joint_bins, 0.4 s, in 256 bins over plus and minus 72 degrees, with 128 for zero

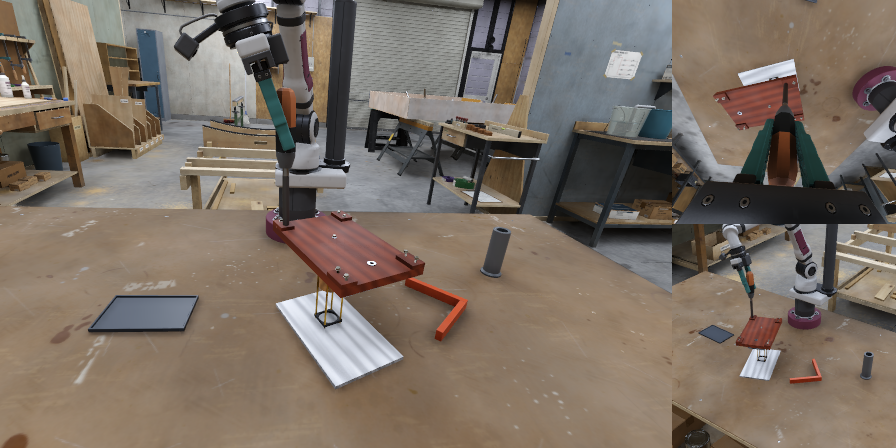R joints 19 17 85 -14 106 -149, 368 -43 318, -2 36 -93, -100 -6 0, 29. Camera 910 -54 407, -91 16 -38, 15 99 7

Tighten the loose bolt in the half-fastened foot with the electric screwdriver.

128 128 127 127 129 127 1
